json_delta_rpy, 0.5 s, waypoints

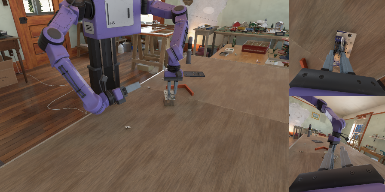R 502 -202 153, 15 97 17, 87 -21 45, 24. L 531 30 59, 0 -1 -100, -69 -72 1, 23. Base. Camera 1161 -746 524, -66 60 -45, 67 74 0

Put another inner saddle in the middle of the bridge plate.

{"right": {"position": {"x": -0.1, "y": 0.1, "z": 0.1}}, "left": {"position": {"x": 1.0, "y": -0.8, "z": -2.3}, "grip": 0.00}}
